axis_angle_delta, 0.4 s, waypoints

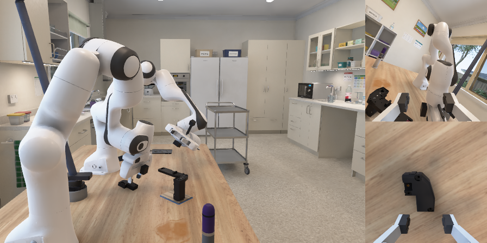R 254 72 57, -22 12 -97, 50 87 -1, 50. L 458 156 242, -40 -85 35, -71 52 47, 52. Camera 425 -1118 524, 5 99 -16, 100 -5 0

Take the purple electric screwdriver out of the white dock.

right position: 0.1 -0.1 1.1; rotation: -0.01 0.02 -1.00 1.0
